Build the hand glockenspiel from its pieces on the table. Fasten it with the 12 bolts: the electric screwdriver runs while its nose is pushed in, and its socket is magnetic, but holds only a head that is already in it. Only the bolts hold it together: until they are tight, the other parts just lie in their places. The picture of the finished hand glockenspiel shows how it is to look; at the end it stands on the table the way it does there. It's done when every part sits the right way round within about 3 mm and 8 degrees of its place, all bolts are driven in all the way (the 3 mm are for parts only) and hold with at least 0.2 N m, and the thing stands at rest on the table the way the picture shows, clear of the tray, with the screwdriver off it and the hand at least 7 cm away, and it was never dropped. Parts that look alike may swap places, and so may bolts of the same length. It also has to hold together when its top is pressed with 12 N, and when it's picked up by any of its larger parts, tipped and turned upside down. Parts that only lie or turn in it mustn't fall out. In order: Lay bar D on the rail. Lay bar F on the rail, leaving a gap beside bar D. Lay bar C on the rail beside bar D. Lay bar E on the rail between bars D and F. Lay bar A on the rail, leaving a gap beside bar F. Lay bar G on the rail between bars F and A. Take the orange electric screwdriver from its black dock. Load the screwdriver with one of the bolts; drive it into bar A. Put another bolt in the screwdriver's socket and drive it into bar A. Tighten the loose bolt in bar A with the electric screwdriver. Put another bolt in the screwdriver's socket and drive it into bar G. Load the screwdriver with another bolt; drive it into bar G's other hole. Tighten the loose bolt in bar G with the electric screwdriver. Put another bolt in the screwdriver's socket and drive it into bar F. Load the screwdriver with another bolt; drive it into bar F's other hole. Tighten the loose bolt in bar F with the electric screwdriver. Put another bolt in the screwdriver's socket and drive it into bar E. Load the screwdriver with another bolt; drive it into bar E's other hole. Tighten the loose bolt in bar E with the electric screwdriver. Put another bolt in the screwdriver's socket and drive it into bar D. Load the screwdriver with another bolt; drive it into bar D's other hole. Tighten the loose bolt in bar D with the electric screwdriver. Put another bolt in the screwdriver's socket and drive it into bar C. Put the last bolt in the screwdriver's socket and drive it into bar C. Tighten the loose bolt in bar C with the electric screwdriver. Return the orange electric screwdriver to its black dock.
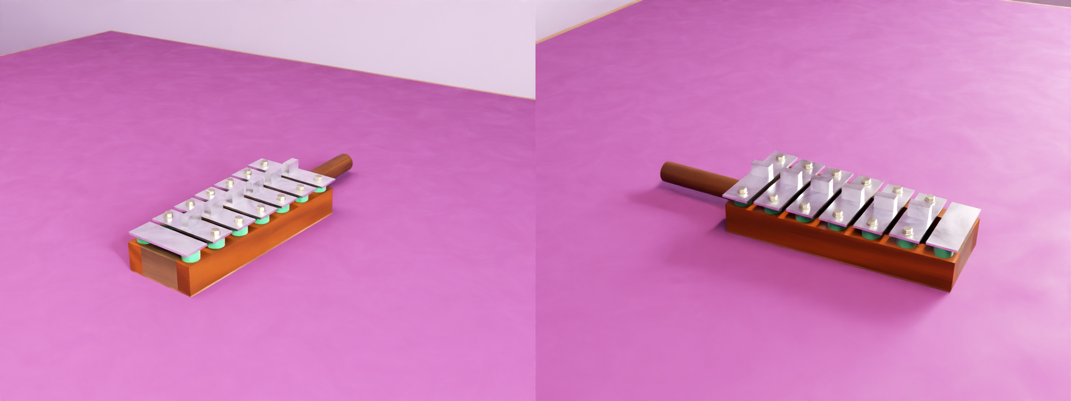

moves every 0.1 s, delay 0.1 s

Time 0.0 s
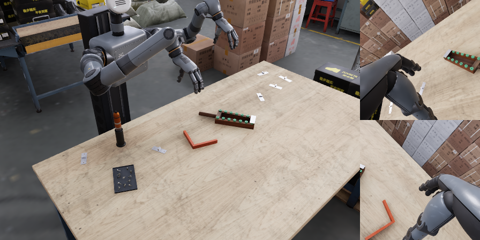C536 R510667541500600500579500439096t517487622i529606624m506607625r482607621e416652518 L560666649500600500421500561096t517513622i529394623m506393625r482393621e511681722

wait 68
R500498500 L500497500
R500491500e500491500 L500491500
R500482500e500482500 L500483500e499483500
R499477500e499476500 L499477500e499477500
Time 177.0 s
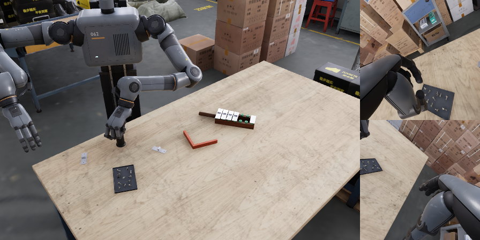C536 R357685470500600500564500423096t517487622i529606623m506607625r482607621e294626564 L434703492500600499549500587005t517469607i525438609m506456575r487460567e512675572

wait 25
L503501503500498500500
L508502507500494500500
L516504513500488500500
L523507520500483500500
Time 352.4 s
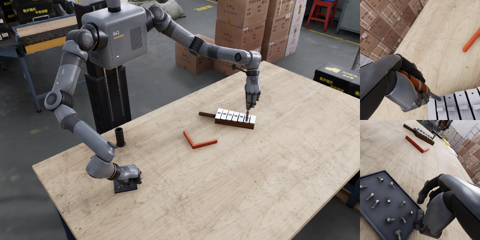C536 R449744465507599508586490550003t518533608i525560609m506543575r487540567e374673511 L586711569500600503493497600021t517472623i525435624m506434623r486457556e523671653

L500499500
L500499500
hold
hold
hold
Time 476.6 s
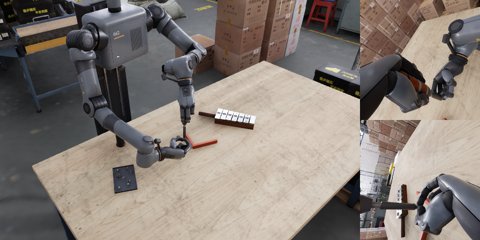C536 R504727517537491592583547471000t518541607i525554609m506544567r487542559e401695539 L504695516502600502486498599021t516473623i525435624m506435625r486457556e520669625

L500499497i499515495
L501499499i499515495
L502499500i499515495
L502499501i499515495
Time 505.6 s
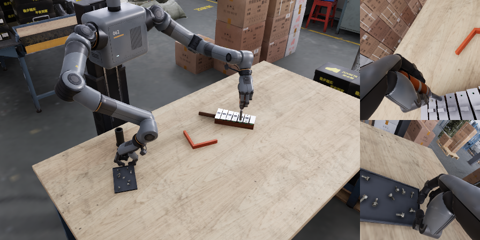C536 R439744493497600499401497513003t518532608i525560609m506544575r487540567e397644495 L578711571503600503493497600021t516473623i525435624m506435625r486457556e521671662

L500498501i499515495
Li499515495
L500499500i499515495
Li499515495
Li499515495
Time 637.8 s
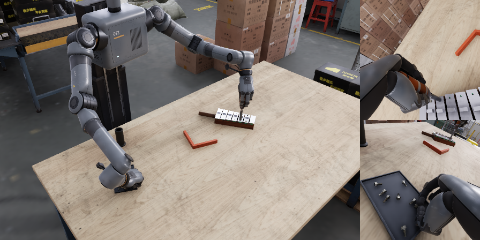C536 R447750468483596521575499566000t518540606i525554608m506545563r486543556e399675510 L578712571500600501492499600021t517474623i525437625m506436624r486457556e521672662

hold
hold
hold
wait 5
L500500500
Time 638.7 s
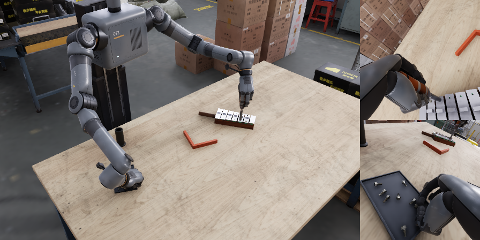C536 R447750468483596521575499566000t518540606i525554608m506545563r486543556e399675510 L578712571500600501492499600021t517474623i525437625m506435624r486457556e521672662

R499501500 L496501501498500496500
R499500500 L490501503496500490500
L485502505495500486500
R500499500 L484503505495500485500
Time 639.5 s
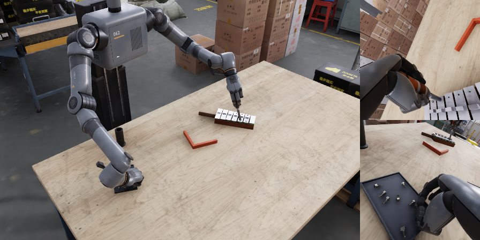C536 R447747468483596521575499566000t518540606i525553608m506545563r486543556e396676511 L569713575533594490495513599021t516474623i525437625m506435624r486457556e507680679

R509478506503507507500 L488504503495500488500
R517478511505513511500 L491502503497500491500
R524477515507518515500 L495498501498500495500
R528476517509521517500 L499496500t504466486
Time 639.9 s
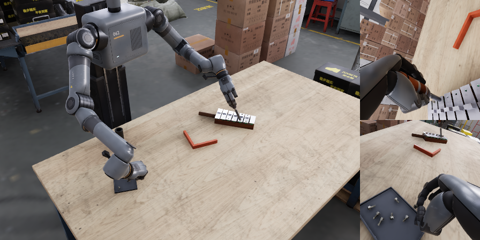C536 R453737473473591531585508552000t518540606i525553608m506545563r486543556e396677512 L565714576545588486497518598021t517474623i525437625m506435624r486457556e499683682

R529475519512522517500 L502493499501500501500
R528474519515522516500 L504489498502500504500
R528477519517522514500 L503485498501501504500
R528481518518522513500 L499484497500500503500
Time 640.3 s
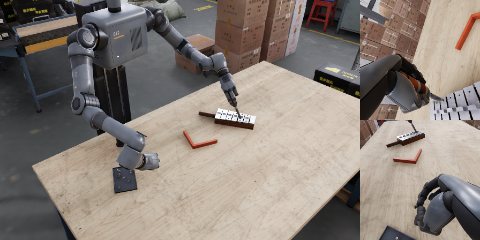C536 R466725482468574559594522525000t518540606i525553608m506545563r486543556e402676512 L566710575542590487496516599021t517474623i525437625m506435624r486457556e503681682

R527487519519522511500 L489483491501500503500
R526492519519522510500 L479484482502499504500
R526499520520522509500t501503499 L471486473502499505500
R526504520520522508500 L466486468502499507500
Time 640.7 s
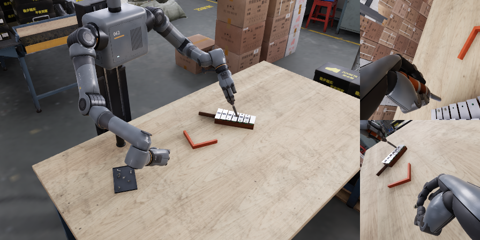C536 R478721491482549585594534501000t518540607i525553608m506545563r486543556e407679516 L558704568537592489494514599021t517474623i525437625m506435624r486457556e506682676

R525509520520522507500 L464485466502499508500e505509467
R525513520521522505500 L464485466502499507500
R525515521521522503500 L463486467502499507500
R524515521521522500500 L464485467502499508500
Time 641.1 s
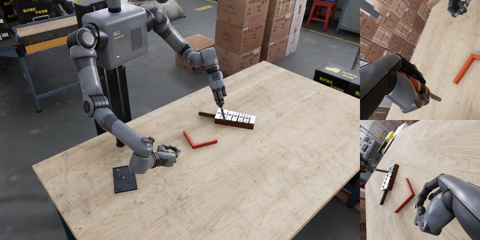C536 R491725501510518598588544483000t518540607i525553608m506545563r486543556e408686525 L542698553526596492491510599021t517474623i525437625m506435624r486457556e508685661

R522514521518520498500 L464485466502499508500
R520511521516517497500e494516527 L464485466502499507500
R517506522511513497500e490513521 L464484466502499507500
R513501523507508498500e487511517 L463484467502499508500
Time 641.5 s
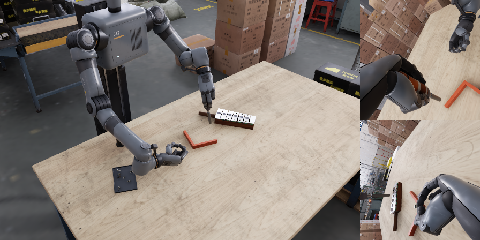C536 R500729510534494594584547472000t518540607i525553608m506545563r486543556e406693535 L526692538515599496488505599021t517474623i525437625m506435624r486457556e509685643

R510497520503504499500e487507510 L463484467502499508500
R507496516 L464485467502499507500
R503497509 L468488470501499506500
R501499504 L473493475501500506500
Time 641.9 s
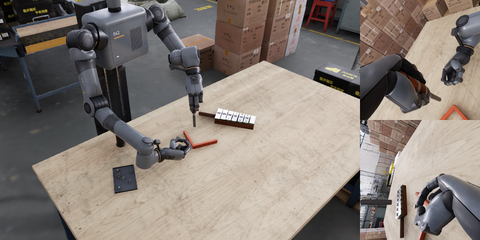C536 R504728517538492592583547470000t518540607i525553608m506545563r486543556e402695539 L510686524504600500486501599021t517474623i525437625m506435624r486457556e507682626

L483501484501500504500
L492509493500500502500
L498509499
hold
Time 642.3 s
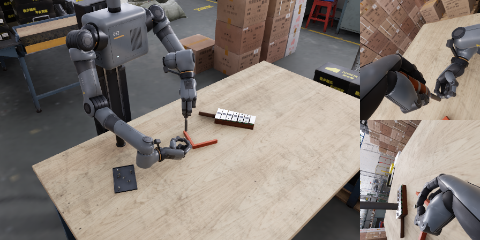C536 R504727517538492592583547470000t518540607i525553608m506545563r486543556e402695539 L505689519500600501486499599021t517474623i525437625m506435624r486457556e505682622

Ri500496497
hold
hold
Ri500497498m500500501r500500501
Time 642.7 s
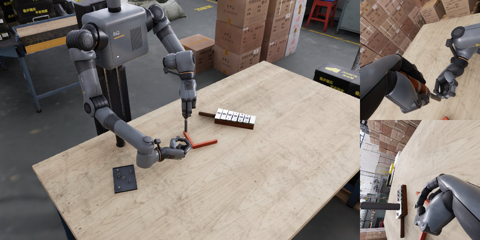C536 R504727517538492592583547470000t518540607i525553608m506545563r486543556e402695539 L505689519500600500486500599021t517474623i525437625m506435624r486457556e505682623

Rm500499502r500500502
Rt502502500
Le507495502
Rm500500501r500499501 Le520487506
Rt501502499 Le529480508
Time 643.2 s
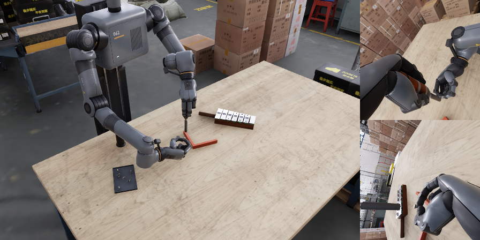C536 R504727517538492592583547470000t518540607i525553608m506544565r486543558e402695539 L505689519500600500486500599021t517474623i525437625m506435624r486457556e509680624

Rt501503499i500496497 Le530476508
Rm500500499r500501499 Le528473508
Le523475506
Rm500501498r500501498
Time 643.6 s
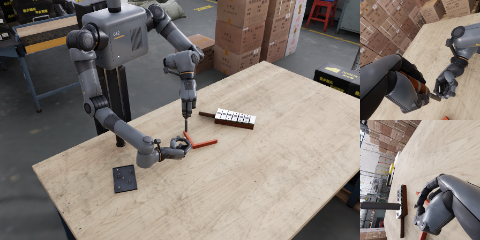C536 R504727517538492592583547470000t519540607i525553608m506544565r487542558e402695539 L505689519500600500486500599021t517474623i525437625m506435624r486457556e521669627

hold
hold
hold
hold
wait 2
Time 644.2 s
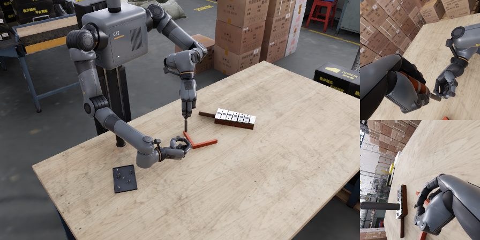C536 R504727517538492592583547470000t519540607i525553608m506545564r486543556e402695539 L505689519500600500486500599021t517474623i525437625m506435624r486457556e521668627

Rt500503499
hold
hold
hold
hold
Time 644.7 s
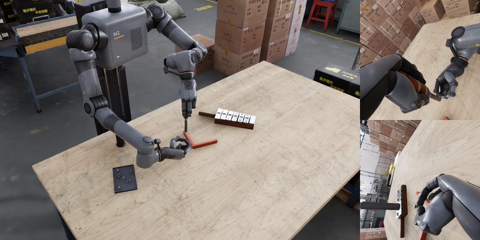C536 R504727517538492592583547470000t518540607i525553608m506545564r486543556e402695539 L505689519500600500486500599021t517474623i525437625m506435624r486457556e521668627

hold
Lm500514494
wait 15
Ri500496498 L500500499
L498503497501499500500
L497506495
L496508493502500500500
L496509493
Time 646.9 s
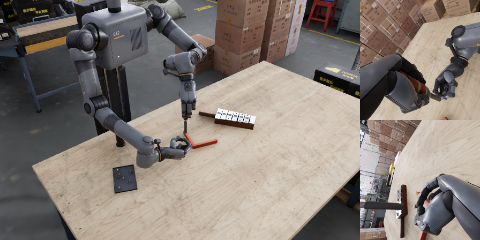C536 R504727517538492592583547470000t518540607i525553608m506545564r486543556e402695539 L505691517500600502486498599021t517474623i525437625m506435624r486457556e520668625

L497508496
L499507498
L500505500500500500500
L500503500
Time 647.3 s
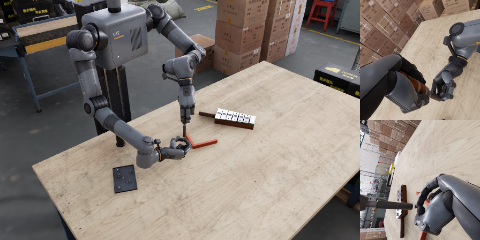C536 R504727517538492592583547470000t518540607i525553608m506545564r486543556e402695539 L504695516500600503486497599021t517474623i525437625m506435624r486457556e519669624

L501501500
L501500499
L501500501
L500500503
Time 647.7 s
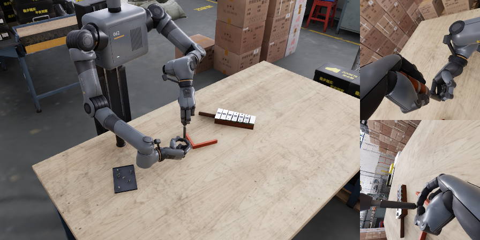C536 R504728517538492592583547470000t518540607i525553608m506545564r486543556e402695539 L504696515499600503486497599021t517474623i525437625m506435624r486457556e519669624

L499499503
L498499502
R499499500 L497500500
L497500498
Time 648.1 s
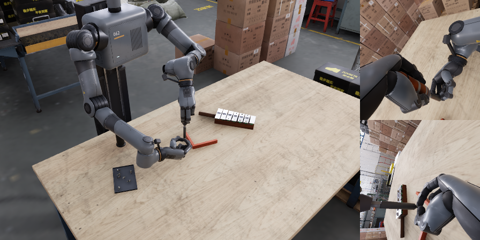C536 R504727517538492592583547470000t518540607i524553609m506545564r486543556e402695539 L504696516500600503486497599021t517474623i525437625m506435624r486457556e519670625

Rt502503498 L499499497
L501499498
L502500500
L503500501
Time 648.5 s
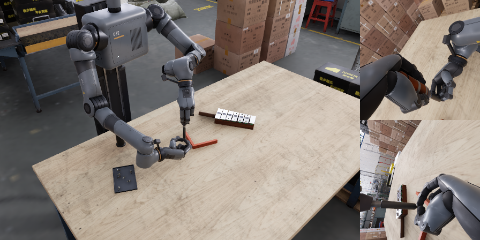C536 R504727517538492592583547470000t518540607i524553608m506545564r486543556e402695539 L503696515500600503486497599021t517474623i525437625m506435624r486457556e519669624

L502499502
L500499502500501500500
L499500501500508499500
L499500501500517499500
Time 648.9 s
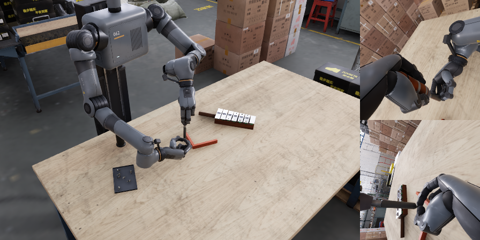C536 R504727517538492592583547470000t518540607i525553608m506545564r486543556e402695539 L504696516500600503488497599021t517474623i525437625m506435624r486457556e519669624

L499499501500525500500
L500499501500529500500
L500499501500531500500
L500499501500532500500
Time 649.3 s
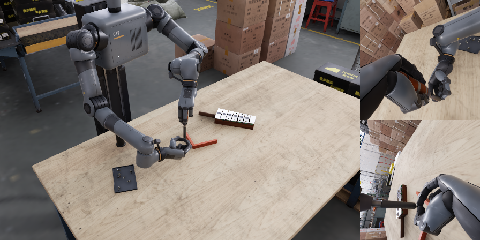C536 R504727517538492592583547470000t518540607i525553609m506545564r486543556e402695539 L504696516502600503526497596021t517474623i525437625m506435624r486457556e523664624

L500499500500530501500t505466487i499515495
L500499500500523501500
L499499500500503500500
L499500500500482500500
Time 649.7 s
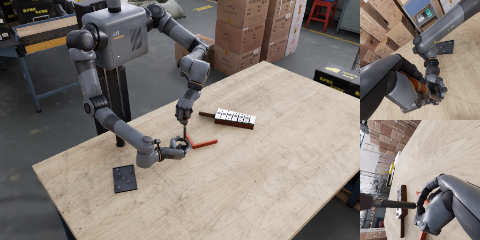C536 R504727517538491592583547470000t519539607i525553609m506545564r486543556e402695539 L504696516502600502559497581021t518473623i525437625m506435624r486457556e523661621

L499499501500469500500
L499499501500465500500
L499499499500463500500
L499500499500463500500i499516494
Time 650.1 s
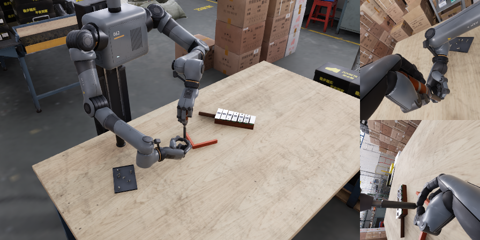C536 R504727517538492592583547470000t518539607i525553608m506545564r486543556e402695539 L504696516501600503517497598021t518473623i525436625m506435624r486457556e522666625

L500500499500465500500
Rt501503499i500497498m500499501r500500501 L500499499500469499500
L500499500500476499500t503467486
Rm500499502r500499502 L500499500500486499500
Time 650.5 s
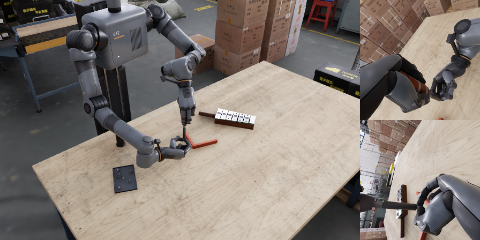C536 R504727517538492592583547470000t518540607i524553608m506545564r486543557e402695539 L504696516499600503468497595021t518473623i525437625m506435624r486457556e517670623

R500500500 L500500500500500499500
L501500500500511499500
L501499501500515500500
L501499502500514500500
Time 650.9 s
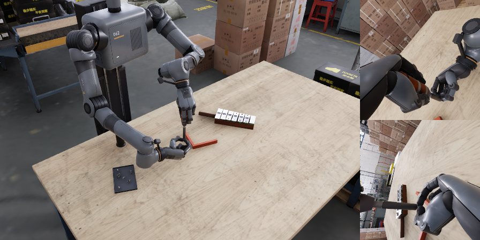C536 R504727517538492592583547470000t518540607i525553609m506544566r487542558e402695539 L504696515499600503471497596021t517473623i525437625m506435624r486457556e518670623

L499499502500511500500t503467487
L498500501500507500500
L498500499
L499499499500501500500
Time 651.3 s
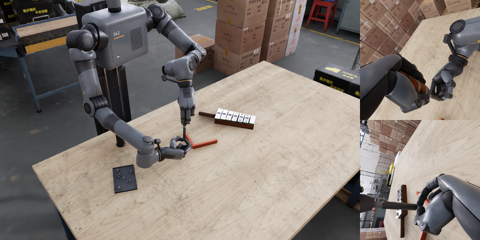C536 R504727517538492592583547470000t518540607i525553609m506544566r487542559e402695539 L504697516499600503485497599021t517473623i525437625m506435624r486457556e519669624

L500499499
L501499500m500515494
hold
hold
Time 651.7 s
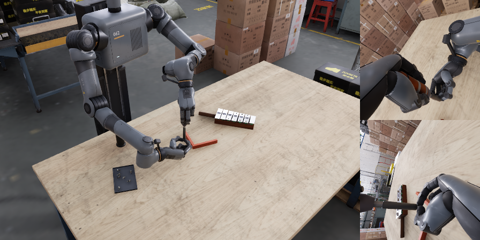C536 R504727517538492592583547470000t518540607i525553609m506544566r487542559e402695539 L504696516499600503485497599021t517473623i525437625m506435624r486457556e520669624

L500500501
hold
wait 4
Le465534493
hold
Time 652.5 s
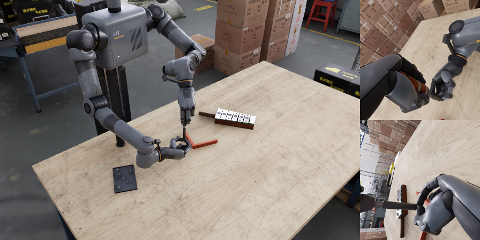C536 R504727517538492592583547470000t518540607i525553609m506544566r487542559e402695539 L504696516499600503486497599021t517473623i525437625m506435625r486457556e514675623

hold
Rt501503499 L500499500
hold
hold
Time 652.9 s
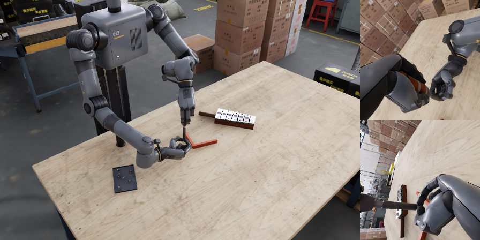C536 R504727517538492592583547470000t518540607i525554609m506544566r487542559e402695539 L504697516499600503485497599021t517473623i525437625m506435625r486457556e511677623

hold
hold
hold
hold
hold
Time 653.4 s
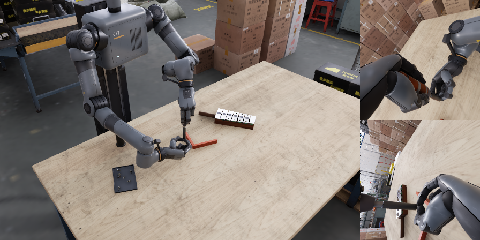C536 R504727517538492592583547470000t518540607i525554609m506544566r487542559e402695539 L504697516499600503485497599021t517473623i525437625m506435625r486457556e511677623

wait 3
R500500500
R500502500t501502499
R500504500 L500499500500500499500
R499505500m500500501r500500501e498498495
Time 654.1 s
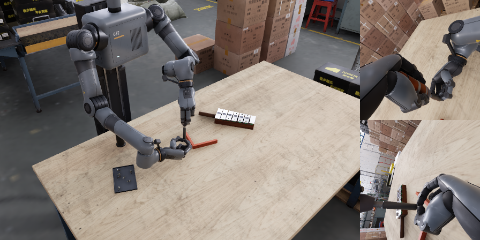C536 R504728517538492592583547470000t518540607i525554609m506544566r487542559e402695539 L504697516500600503485497599021t517473623i525437625m506435625r486457556e511678623

R499505499t500502499i500497498
R498506497m500500502
R498504496r500500501
R497503494t499501500i500500501
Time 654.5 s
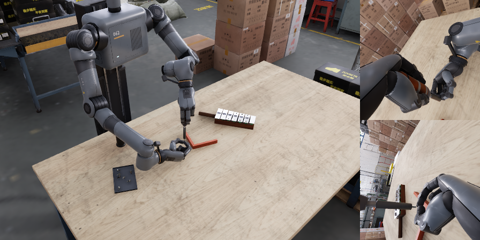C536 R503730516538491592583547470000t518541607i524552607m506544567r487542560e402694537 L504697516500600503485497599021t517473623i525437625m506435625r486457556e511677623

R500500500
hold
Ri500499499m500500501r500499501
Li499515495
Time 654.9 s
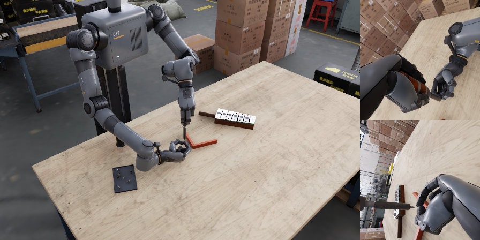C536 R503731516538492592583547470000t517541607i524552608m506544568r487541561e403694537 L504697516500600503485497599021t517473623i525437625m506435625r486457556e511677623

hold
Ri500499500
hold
hold
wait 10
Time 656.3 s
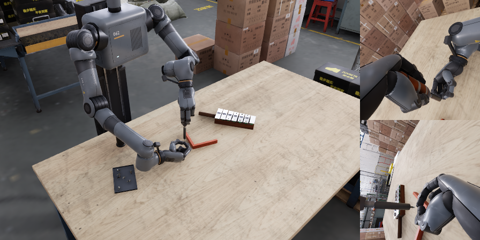C536 R503731516538492592583547470000t517541607i524552608m506544569r487541561e403694537 L504697516500600503485497599021t517473623i525437625m506435625r486457556e511677623

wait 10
Lm500516493
hold
hold
hold
hold
hold
hold
R499500499 L500497500
R496500493t500499500i500501500m500500502r500500502 L500491501
R491501487499500502500t500496500i500504500m500500505r500499504 L503487504
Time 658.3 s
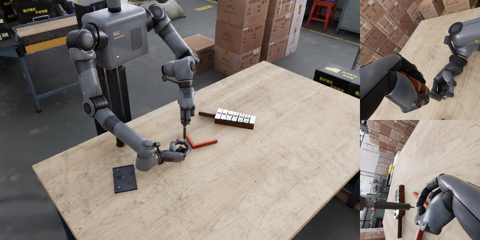C536 R503731515538492592583547470000t517541607i524552608m506544569r487541561e403694536 L504696516500600503485497599021t517473623i525437625m506435625r486457556e511677622

R484501484495499508500t500492501i501508501m500500506r500499505 L512489511500499500500
R477501485490499514500 L523493519500498500500
R472501491486499520500 L531498527500497500500
R469501495483499524500t500498500 L535502532500497500500
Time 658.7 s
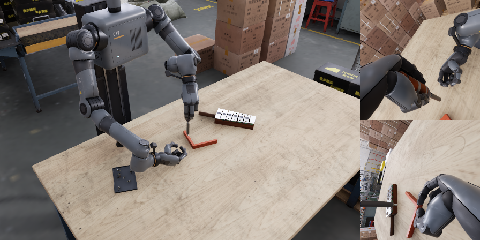C536 R495732508537507593576556466001t517534608i525559609m506544575r487540566e393693533 L511692521500600503483497599021t517473623i525437625m506435625r486457556e514677629

R467500492481500524500 L537503533500497500500
R466500486480502524500 L538503532500497500500
R465501481480504523500 L537503531500497500500
R464501477479506521500 L537503531501497500500
